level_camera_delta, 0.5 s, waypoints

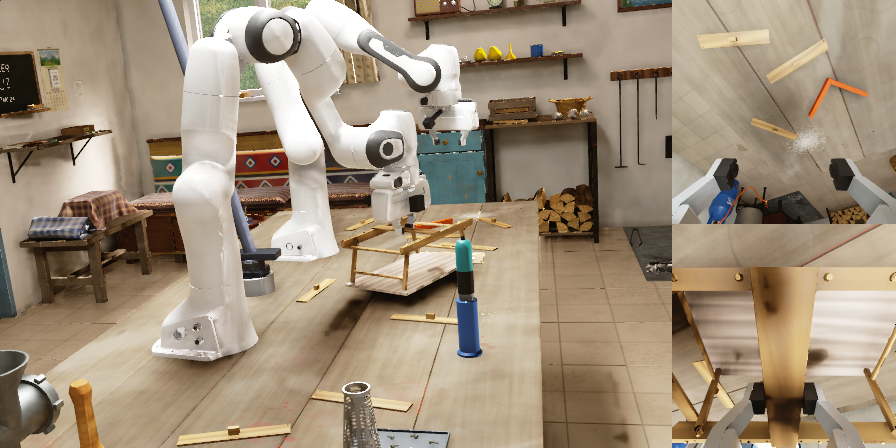R 127 429 1822, 0 100 -1, 63 1 78, 29. L 315 289 2318, 0 100 0, -72 0 70, 80. Camera 579, -2 22 98, 100 9 0

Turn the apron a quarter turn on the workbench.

R495523503501467500471 L500500500500502500500
